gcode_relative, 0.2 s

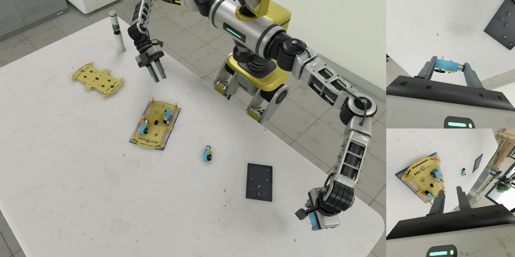R 367 -153 924, 10 77 -63, -55 57 61, 29. L 344 619 867, -8 -9 -99, -56 -82 11, 63. Base. Camera 858 651 1822, -38 -46 -80, -76 65 -1

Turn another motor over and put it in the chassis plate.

T1 G91 G1 X-16.1 Y38.9 Z7.0 A12.6 B-1.3 C-0.6 S29.2
T2 G91 G1 X0.0 Y-44.8 Z2.5 A-4.5 B4.3 C5.4 S53.3
